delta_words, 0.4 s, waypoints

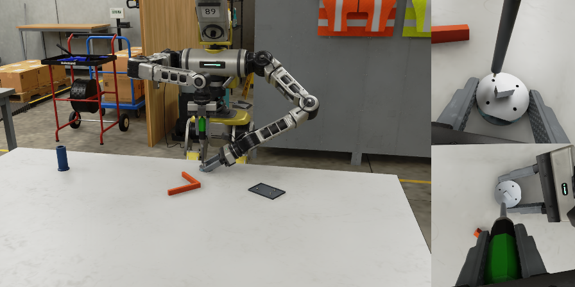R -58 528 1651, -1 100 0, 100 1 -1, 27. L -42 682 1664, -87 50 -4, -4 1 100, 55. Base. Camera 697, 0 33 94, 100 1 0

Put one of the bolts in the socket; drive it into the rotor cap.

R left 1 down 5 ccw 1 close 27 L down 1 tipaway 0 close 10 B500500500
